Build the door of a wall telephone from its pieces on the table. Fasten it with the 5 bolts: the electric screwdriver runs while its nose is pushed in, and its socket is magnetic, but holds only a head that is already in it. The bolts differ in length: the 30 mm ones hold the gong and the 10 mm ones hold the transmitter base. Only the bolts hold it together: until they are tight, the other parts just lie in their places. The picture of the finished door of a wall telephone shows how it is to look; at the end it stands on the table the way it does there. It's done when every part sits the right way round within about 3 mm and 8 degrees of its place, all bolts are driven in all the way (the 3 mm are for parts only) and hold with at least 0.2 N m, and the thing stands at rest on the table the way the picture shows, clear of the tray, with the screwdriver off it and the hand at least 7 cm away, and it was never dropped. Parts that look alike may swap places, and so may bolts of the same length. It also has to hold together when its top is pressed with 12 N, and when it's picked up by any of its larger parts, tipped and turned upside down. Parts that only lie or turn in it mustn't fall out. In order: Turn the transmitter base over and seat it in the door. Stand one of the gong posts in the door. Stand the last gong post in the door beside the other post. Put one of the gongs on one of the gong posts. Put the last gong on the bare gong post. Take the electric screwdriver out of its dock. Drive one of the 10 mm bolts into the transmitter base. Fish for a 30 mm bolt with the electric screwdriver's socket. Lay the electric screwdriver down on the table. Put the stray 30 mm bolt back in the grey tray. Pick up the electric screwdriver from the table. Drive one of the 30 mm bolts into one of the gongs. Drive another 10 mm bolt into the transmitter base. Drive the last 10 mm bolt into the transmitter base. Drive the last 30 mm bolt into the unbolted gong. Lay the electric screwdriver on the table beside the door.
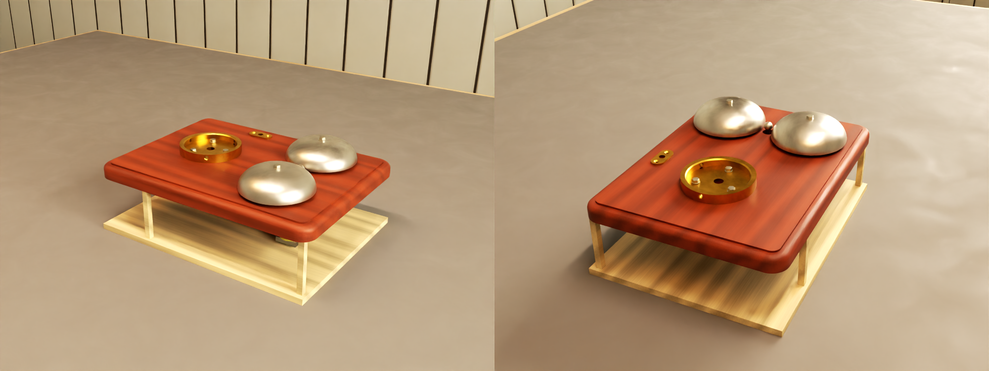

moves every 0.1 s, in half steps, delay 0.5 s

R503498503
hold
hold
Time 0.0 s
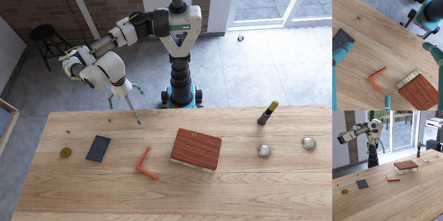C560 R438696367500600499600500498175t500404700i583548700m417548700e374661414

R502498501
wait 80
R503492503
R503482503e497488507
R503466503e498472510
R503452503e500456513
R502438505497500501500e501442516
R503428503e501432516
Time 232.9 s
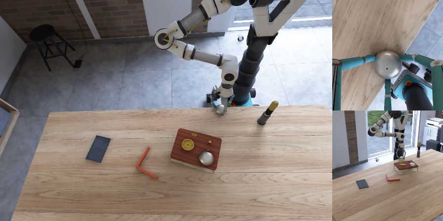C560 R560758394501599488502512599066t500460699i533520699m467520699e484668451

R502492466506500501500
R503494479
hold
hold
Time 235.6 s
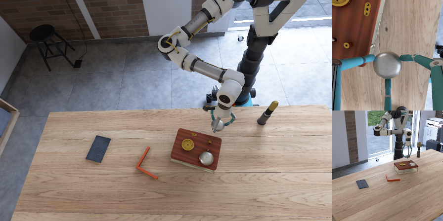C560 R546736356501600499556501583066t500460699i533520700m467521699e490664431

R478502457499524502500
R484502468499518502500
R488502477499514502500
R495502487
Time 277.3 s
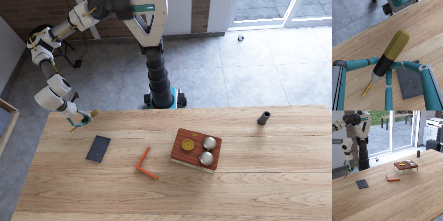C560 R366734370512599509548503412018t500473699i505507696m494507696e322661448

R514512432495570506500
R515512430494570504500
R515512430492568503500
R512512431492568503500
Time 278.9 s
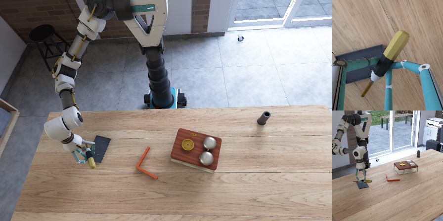C560 R372745322502599487412495453018t500473699i505507696m494507696e348684421

R506500478495522498500
hold
R503496497498506499500
hold
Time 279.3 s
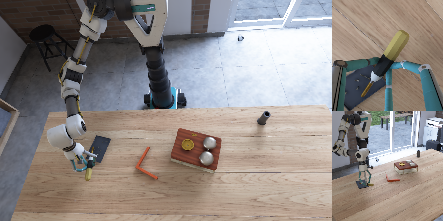C560 R374747311500598482401498486018t500473699i505507696m494507696e357688415

R504494502
hold
hold
hold
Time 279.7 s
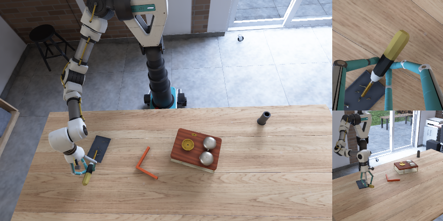C560 R375748307499598480400499498018t500473699i505507696m494507696e360688412

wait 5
R502496505
R503498508500498500500
R503502512
R505504518499496502500
R504506520
R505506518
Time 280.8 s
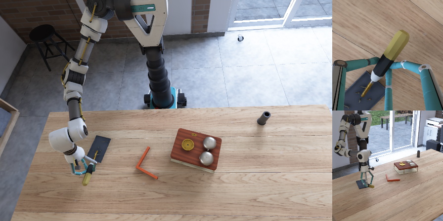C560 R375748307499598479400499499018t500473699i505507696m494507696e361688412

R503502512498498499500
hold
hold
hold
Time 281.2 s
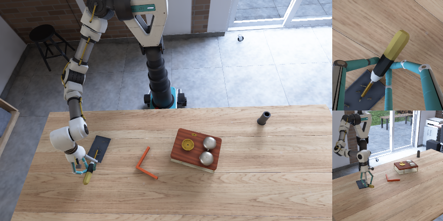C560 R375749309499598479400499498018t500473699i505507696m494507696e360689413

hold
hold
hold
hold
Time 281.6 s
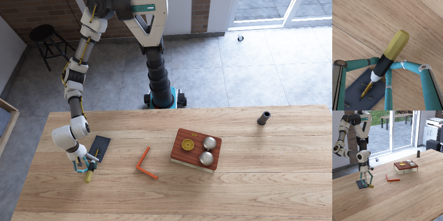C560 R375750310499598479400499497018t500473699i505507696m494507696e359690416

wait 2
R502494505499500502500
R502494510497500501500
R503494517
R508494521497496501500
R514494522498488499500
R524494520500480500500
R531496519500474500500
R534496518500470500500
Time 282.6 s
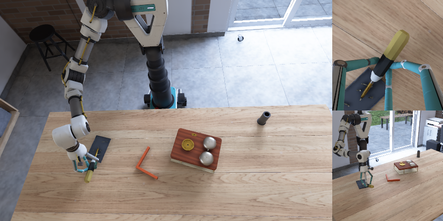C560 R376750311499598478400498497018t500473699i505507696m494507696e359690416

R535496520500468500500
R532494521500468500500
R530494520500470500500
R527494519500474500500
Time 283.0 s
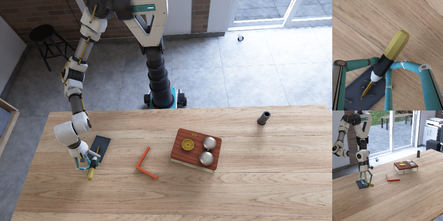C560 R378750314501597477401498490018t500473699i505507696m494507696e357691419

R523496517501478498500
R518496515501482498500e489494504
R513496510
R507496508500494500500
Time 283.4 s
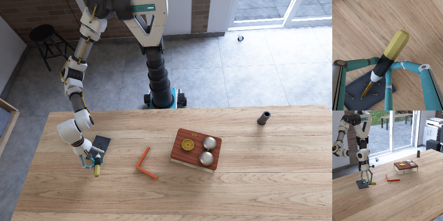C560 R383750317504597478404498473018t500473699i505507696m494507696e356691420

hold
hold
hold
hold
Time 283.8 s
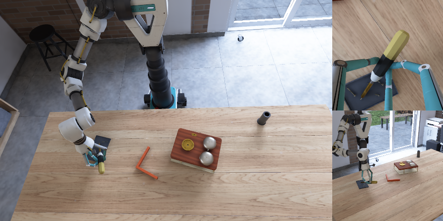C560 R387750319508597479408499461018t500473699i505507696m494507696e354691421

hold
hold
hold
hold
hold
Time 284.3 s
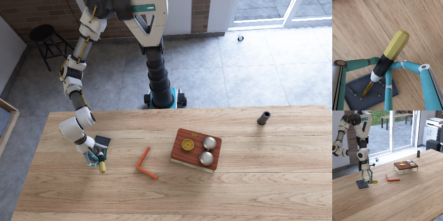C560 R387750319508597479409498459018t500473699i505507696m494507696e354691422

R498496504
R498496505500502500500
R494496513
R493496521
R491494524
R493494525
R494494522
R496496518
R496496514
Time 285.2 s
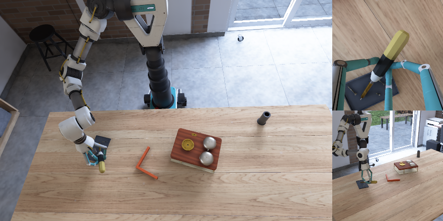C560 R386750320508597479408499460018t500473699i505507696m494507696e353691422

hold
hold
hold
hold
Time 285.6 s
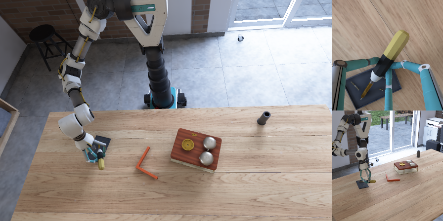C560 R385750323508597479408498460018t500473699i505507696m494507696e351691425

hold
hold
hold
hold
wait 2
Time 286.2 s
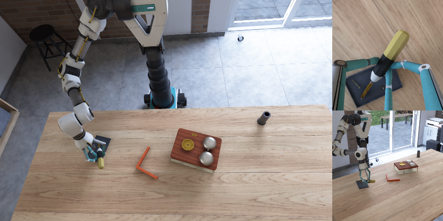C560 R384750325508597479408499460018t500473699i505507696m494507696e350691427

R507496503498496499500
R511496505498492499500
R516496509498484499500
R518496513498480499500
R513496515500482500500
R505494518500488500500
R499494517
R495496515
R498496510
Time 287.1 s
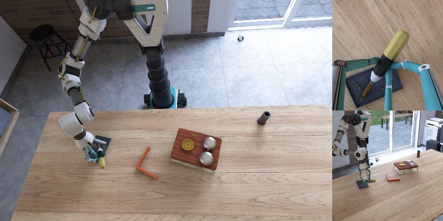C560 R385750325508597479409499458018t500473699i505507696m494507696e350691427

hold
hold
hold
hold
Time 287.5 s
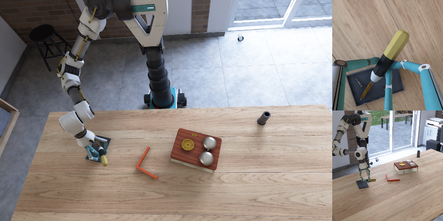C560 R387750328510597479414498450018t500473699i505507696m494507696e348690428

hold
hold
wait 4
R505496504498496499500
R508494506498492499500
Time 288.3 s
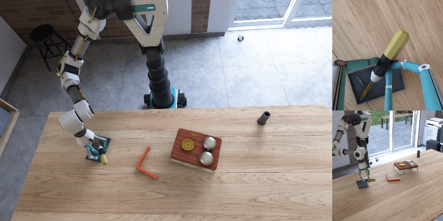C560 R386750329511597479414499449018t500473699i505507696m494507696e348690429

R511494509498488499500
R513494510498486499500
R515496511500484500500
R514496508500484500500
R513496510500484500500
R510496511500486500500
R505496513
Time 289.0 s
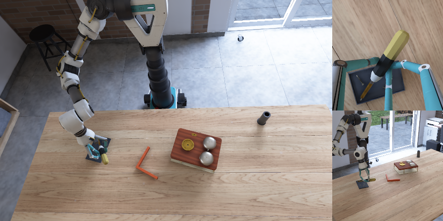C560 R387750329512597479416499446018t500473699i505507696m494507696e347690430

R501496512
R498496508500498500500
R499496506
hold
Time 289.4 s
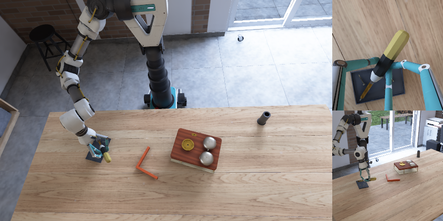C560 R389750330514597480421499438018t500473699i505507696m494507696e347690430

R502496505
R502496505
R499496506
hold
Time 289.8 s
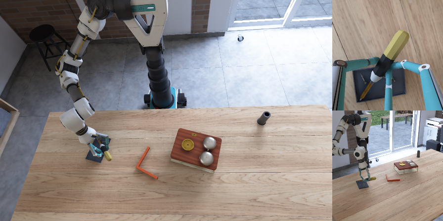C560 R389750332514597481423498436018t500473699i505507696m494507696e346690431

hold
R498496504500504500500
R494496499500508500500
R490496498500512500500
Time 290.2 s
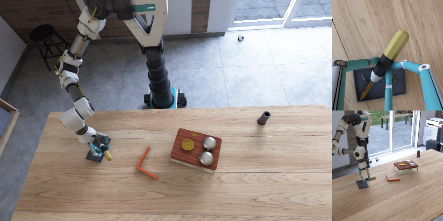C560 R389750332514597481423499436018t500473699i505507696m494507696e346690431

R488494497500514500500
R490494498500514500500e495496502
R490494498500514500500
R492494498500512500500
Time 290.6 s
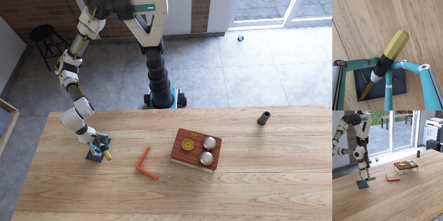C560 R389750333514597481423499436018t500473699i505507696m494507696e345690432

R492496498500510500500
hold
hold
hold
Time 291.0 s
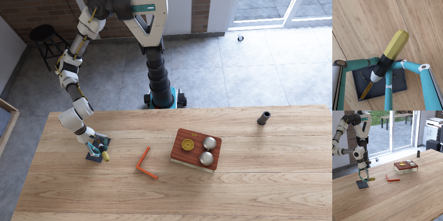C560 R387750332513597480418499442018t500473699i505507696m494507696e345690432

hold
hold
hold
hold
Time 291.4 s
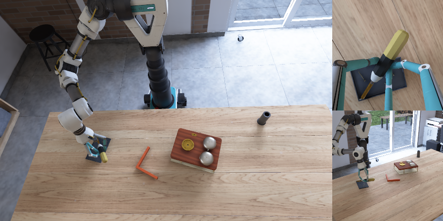C560 R385750331512597479415499447018t500473699i505507696m494507696e345689432

hold
hold
R502494501
hold
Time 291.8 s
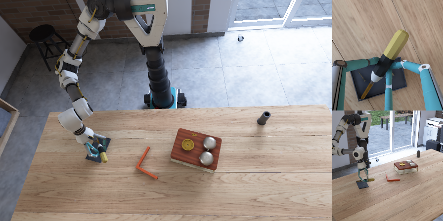C560 R385750331512597479415499447018t500473699i505507696m494507696e345689432

hold
hold
hold
hold
hold
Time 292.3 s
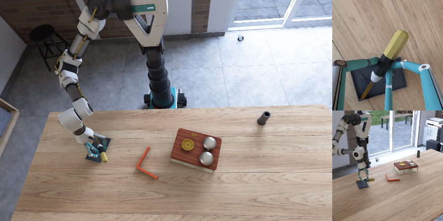C560 R385750331512597479415499447018t500473699i505507696m494507696e345689432

hold
hold
hold
hold
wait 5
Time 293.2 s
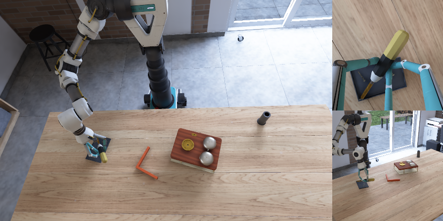C560 R385750331512597479415499447018t500473699i505507696m494507696e345689432

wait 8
Rm507476493
hold
hold
Ri493474491
hold
hold
hold
hold
hold
hold
hold
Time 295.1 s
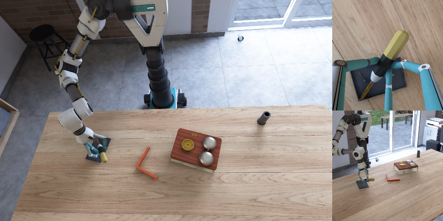C560 R385750331512597479415499447018t500473699i505507696m494507696e345689432

Rm507476492
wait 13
R499496502498504499500
R495494498496508498500
R487494494496516498500
R483494490497522501500
R476496489499528502500
R475496488500530500500
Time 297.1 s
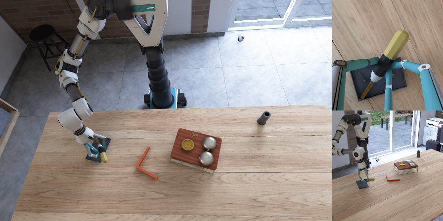C560 R385750331512597479415499447018t500473699i505507696m494507696e345689432

R469496490500532500500
R467494491500534500500
R469496497500532500500
R472496498499528502500
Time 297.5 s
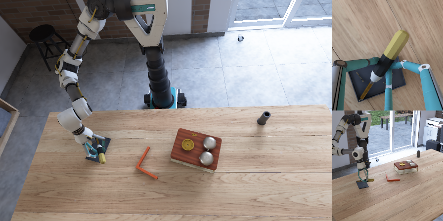C560 R383750330511597477412499453018t500473699i505507696m494507696e345690433

R478496501499524502500
R482494501499518502500
R488494501500512500500
Ri493475492
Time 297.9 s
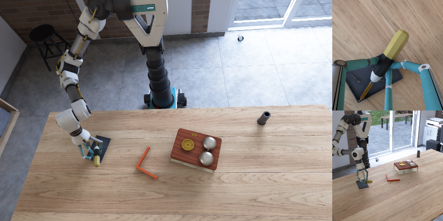C560 R379750328507597476406499467018t500473699i505507695m494507696e346691433

hold
hold
hold
hold
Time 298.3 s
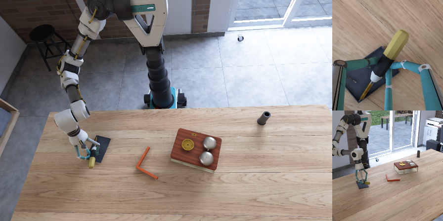C560 R374750327502597475401498483018t500473699i505507695m494507696e346692433

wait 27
R502496505
R501496507
hold
R503498503502500501500
R504502500506500501500
R506504501506500505500
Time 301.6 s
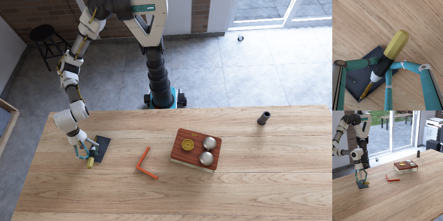C560 R373750327502597475401498486018t500473699i505507696m494507696e346692433

R506500501505504513500
R509496504499506522500
R508494506497508525500
R508494506496508527500
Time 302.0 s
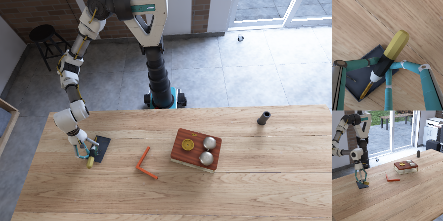C560 R373750328502597475401498486017t500473699i505507695m494507696e346692434

R507494503496508527500
R509494504496508527500
R510494502495508526500
R510494502495508526500
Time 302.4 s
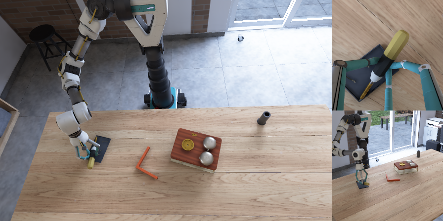C560 R373751328496598478401493487018t500473699i505507696m494507696e348692431

R508494502495508526500
R510494502496508527500
R509494504496508527500
R511496505497508525500
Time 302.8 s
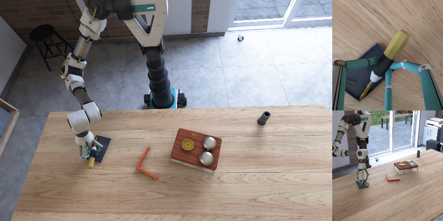C560 R373751328481595477403478492017t500473699i505507696m494507696e352694429

R509496504497508525500
R509496504496508527500
R509496504495508526500
R509496504495508526500
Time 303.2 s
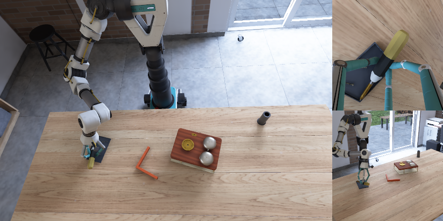C560 R373750328466591476407464497017t500473699i505507696m494507696e356696426

R509498504495508526500
R506498505498504514500
R502496505501498498500
R496494505503494484500
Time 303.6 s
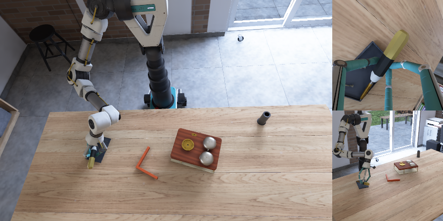C560 R373750328452585477413451502017t500473699i505507695m494507696e361698423

R494494504503492475500
R494494504504492473500
R495494502504492471500
R494494504504492471500
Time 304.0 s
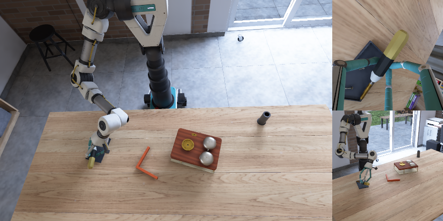C560 R374750329440577477420440507017t500473699i505507696m494507696e365699420

R495494502504490471500
R494496504504490471500
R494496504504490471500
R494496504504490471500
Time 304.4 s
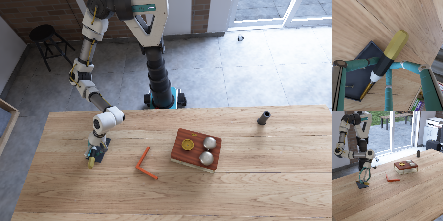C560 R373750329450583476414449503017t500472699i505507695m494507696e362698423

R495496502504490471500
R495498502504490471500
R494496504504492471500
R494496504505492469500
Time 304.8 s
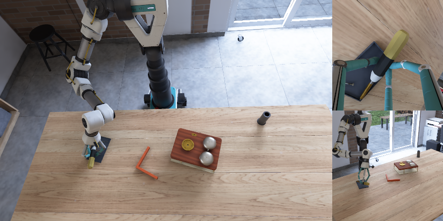C560 R373750329465590476407463497017t500473699i505507695m494507696e357697426

R494498504503490469500
R494498504504490471500
R495500502504490471500
R497498503504490471500
